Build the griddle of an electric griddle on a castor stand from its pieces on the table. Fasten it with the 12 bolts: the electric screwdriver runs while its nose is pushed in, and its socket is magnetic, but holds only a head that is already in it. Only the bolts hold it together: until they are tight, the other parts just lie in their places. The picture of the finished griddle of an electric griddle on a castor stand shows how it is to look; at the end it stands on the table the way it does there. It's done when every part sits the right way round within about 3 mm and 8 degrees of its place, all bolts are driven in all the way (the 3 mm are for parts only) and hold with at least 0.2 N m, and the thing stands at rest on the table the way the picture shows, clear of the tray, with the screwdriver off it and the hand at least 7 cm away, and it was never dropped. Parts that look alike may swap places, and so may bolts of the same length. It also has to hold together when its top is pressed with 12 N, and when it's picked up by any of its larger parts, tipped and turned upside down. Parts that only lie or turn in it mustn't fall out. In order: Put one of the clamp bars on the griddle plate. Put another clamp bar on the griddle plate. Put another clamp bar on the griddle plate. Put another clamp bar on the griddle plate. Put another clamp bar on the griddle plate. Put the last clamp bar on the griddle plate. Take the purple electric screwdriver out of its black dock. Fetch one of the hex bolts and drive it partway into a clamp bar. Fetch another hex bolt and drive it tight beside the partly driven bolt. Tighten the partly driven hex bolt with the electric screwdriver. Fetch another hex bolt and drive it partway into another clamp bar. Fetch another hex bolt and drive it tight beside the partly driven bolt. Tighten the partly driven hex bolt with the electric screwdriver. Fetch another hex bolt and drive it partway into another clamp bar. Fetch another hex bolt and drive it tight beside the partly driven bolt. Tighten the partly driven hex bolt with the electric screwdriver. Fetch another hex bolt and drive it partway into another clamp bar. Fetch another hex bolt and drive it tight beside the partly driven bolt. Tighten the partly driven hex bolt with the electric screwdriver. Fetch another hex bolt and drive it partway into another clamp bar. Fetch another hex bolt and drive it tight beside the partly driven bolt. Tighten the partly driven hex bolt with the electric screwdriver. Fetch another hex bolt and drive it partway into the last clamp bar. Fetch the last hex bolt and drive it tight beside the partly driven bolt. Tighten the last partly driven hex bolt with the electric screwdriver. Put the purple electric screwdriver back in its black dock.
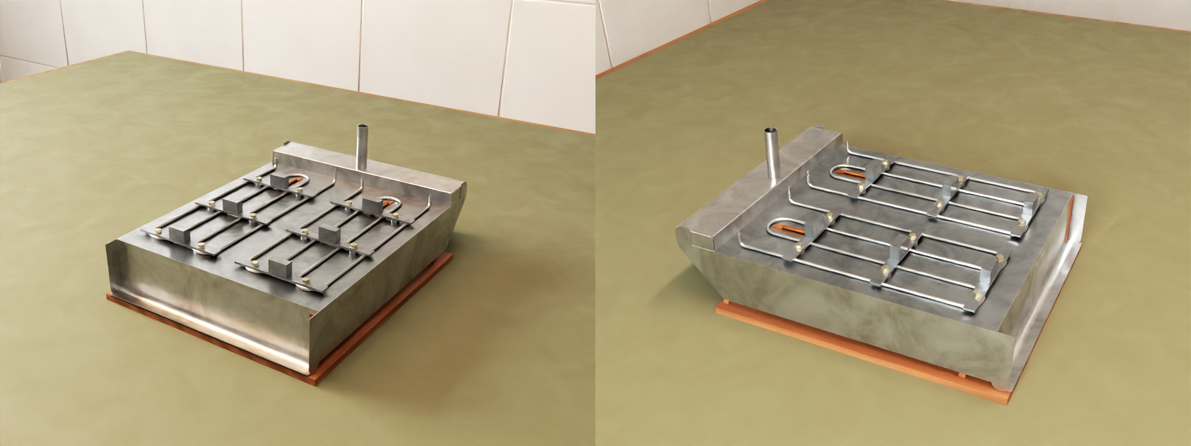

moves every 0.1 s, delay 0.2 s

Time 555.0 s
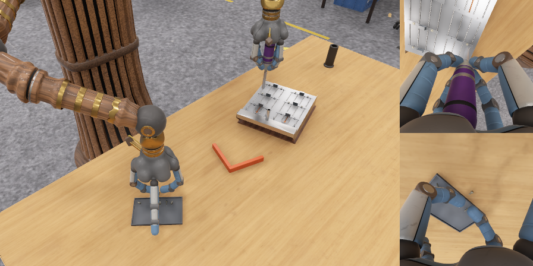C543 R470713410499600500600501504012t500484662i646500657m500516662r354500658e374603425 L564673528504600497418502443019t500520677i521500678m501482677r483500678e565616634

Lt503483490
Lt503483490
Lt503483490
Lt503483490
Lt503483490
Lt503483490
Lt503483490
Lt503483490
Lt503483490
Lt503483490
Lt503483490
Lt503483490
Lt503483490
R498499500500498500500 L498497500t503483490
R497499499500493500500 L497495499t503483490
R495498496500486500500 L493492496498500499500t503483490
R493497493500477500500e500494499 L486490490495499499500t503483490e500501495
R491496490500470499500 L479490484493499499500t503483490
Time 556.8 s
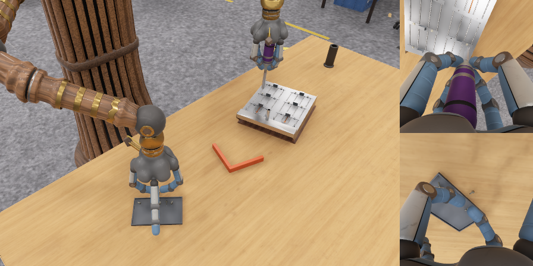C543 R469713410499600500600501509012t500484662i646500657m500516662r354500658e374602425 L563673528504600497418502443019t500520677i521500678m501482677r483500678e565616633

R489495489500465499500 L473492479491499499500t503483490
R488496490500462500500e497492498 L468494476489498500500t503483490e495516490
R488495490500462500500 L465496473488498500500t503483490
R489495489500463500500 L464499471488498499500t503483490e492520487
R489495490500464500500 L463501470488498500500t503483490
